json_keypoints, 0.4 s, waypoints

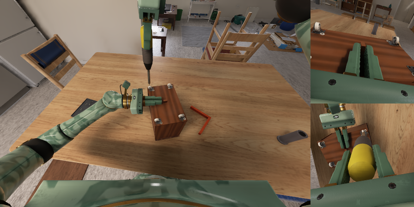R 521 30 406, -2 9 -100, 99 13 -1, 37. L 440 -16 194, 5 -100 -3, -100 -5 0, 9. Base. Head 0 54. Camera 156 1 562, 59 0 -81, 0 -100 0
{"right": {"points": [523.3, 19.1, 525.3, 492.7, 26.5, 406.0, 549.4, 34.2, 405.7]}, "left": {"points": [434.6, 103.7, 197.6, 425.7, -16.8, 193.6, 454.8, -15.4, 193.6]}, "base": [0.0, 0.0, 0.000], "head": [0.000, 0.941]}

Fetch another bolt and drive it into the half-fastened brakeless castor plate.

{"right": {"points": [529.0, 23.0, 512.7, 517.5, 33.1, 393.2, 537.3, 35.8, 393.2]}, "left": {"points": [434.6, 103.8, 197.2, 425.6, -16.7, 193.1, 455.2, -15.3, 193.1]}, "base": [-0.2, 0.0, 0.000], "head": [0.000, 0.939]}
